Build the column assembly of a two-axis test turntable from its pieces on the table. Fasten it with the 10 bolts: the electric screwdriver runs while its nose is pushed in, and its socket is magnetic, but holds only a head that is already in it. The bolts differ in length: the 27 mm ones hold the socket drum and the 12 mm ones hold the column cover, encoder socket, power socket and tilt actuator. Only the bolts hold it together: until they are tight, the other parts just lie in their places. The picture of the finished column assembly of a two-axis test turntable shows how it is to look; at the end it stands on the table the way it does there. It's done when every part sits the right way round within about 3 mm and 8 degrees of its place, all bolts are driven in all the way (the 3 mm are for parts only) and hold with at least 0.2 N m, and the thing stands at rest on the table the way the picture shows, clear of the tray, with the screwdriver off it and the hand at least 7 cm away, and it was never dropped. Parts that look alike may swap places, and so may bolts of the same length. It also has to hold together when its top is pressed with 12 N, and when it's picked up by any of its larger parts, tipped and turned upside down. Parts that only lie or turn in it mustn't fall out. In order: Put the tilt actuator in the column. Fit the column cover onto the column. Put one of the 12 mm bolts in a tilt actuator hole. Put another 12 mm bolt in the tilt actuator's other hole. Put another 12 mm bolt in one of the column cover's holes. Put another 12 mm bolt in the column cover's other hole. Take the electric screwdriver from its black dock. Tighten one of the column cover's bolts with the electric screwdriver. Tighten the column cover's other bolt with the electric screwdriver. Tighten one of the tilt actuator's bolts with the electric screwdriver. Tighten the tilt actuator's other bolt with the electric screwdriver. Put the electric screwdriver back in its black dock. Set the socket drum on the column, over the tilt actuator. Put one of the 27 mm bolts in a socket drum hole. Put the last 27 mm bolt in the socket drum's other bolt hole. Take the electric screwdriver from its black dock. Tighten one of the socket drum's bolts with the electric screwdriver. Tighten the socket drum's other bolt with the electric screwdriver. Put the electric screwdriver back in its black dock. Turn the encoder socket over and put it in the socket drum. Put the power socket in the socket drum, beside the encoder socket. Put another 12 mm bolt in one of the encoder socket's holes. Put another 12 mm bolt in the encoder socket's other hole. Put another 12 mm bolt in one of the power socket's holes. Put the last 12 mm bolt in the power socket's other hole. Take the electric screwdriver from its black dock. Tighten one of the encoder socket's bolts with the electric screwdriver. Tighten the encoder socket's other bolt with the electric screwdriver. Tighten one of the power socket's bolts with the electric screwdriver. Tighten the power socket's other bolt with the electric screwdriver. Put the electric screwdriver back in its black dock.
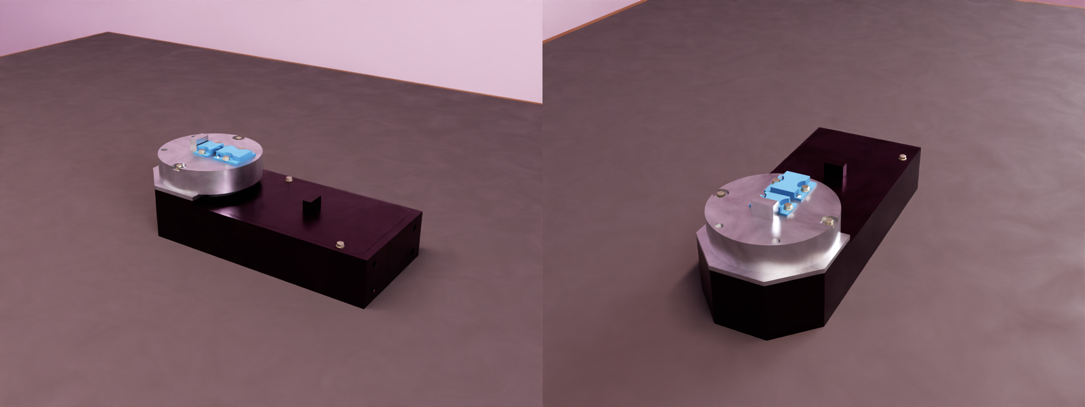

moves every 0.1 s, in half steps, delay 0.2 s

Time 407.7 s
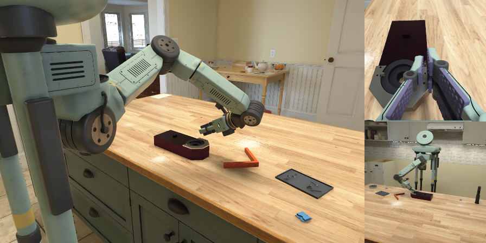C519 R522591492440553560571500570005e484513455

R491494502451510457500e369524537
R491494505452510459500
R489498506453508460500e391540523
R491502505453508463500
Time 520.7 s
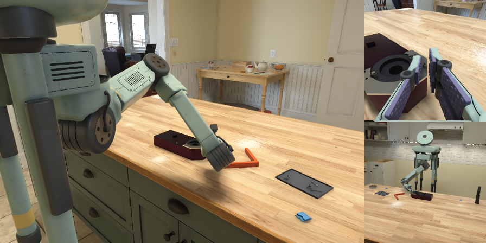C519 R527598482495519598600500505012e475527463

hold
hold
R500502500500500500488
hold
hold
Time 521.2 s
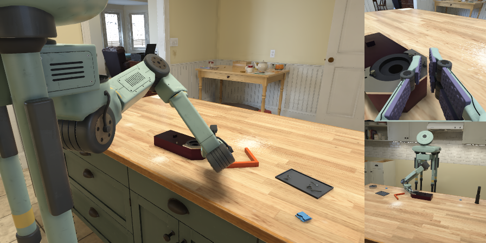C519 R527599482495519598600500505012e475527463

hold
hold
hold
hold
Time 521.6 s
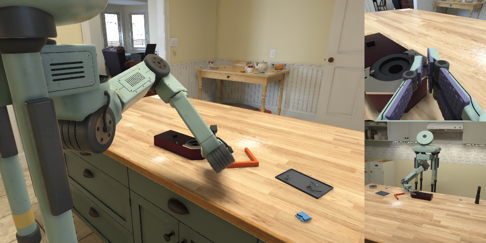C519 R527599482495519598600500505006e476527463

hold
hold
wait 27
R499494498
R499480498
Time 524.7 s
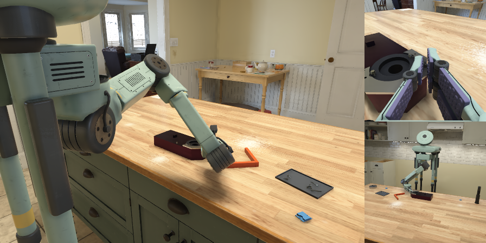C519 R527599482495519598600500505006e476527463

R497468502493498501500
R495468507482498499500
R490472513466498499500
R486476518452498497500
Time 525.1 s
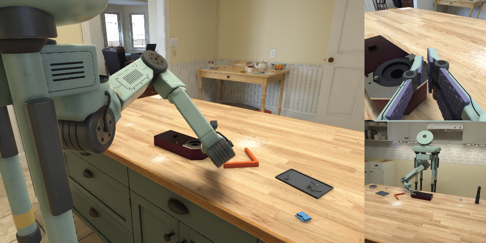C519 R526594482495525597600500506006e471522463

R483478524443496496500
R483482526438496496500e377494508
R482486529437498494500
R483486534437498494500e401520504
